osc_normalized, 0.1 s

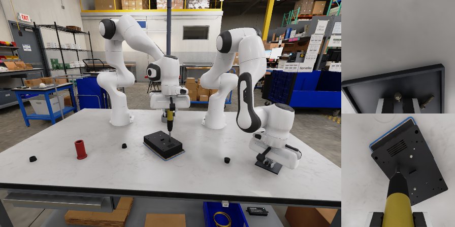R 405 45 208, 1 0 -100, 17 -99 0, 30. L 525 522 17, -1 0 -100, -81 -59 1, 9. Camera 1169 94 487, -94 -6 -34, -6 100 1

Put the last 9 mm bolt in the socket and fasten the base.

[0.000, 0.000, 0.000, 0.000, 0.000, 0.000, 1.00, 0.000, 0.000, 0.000, 0.000, 0.000, 0.021, 0.76]
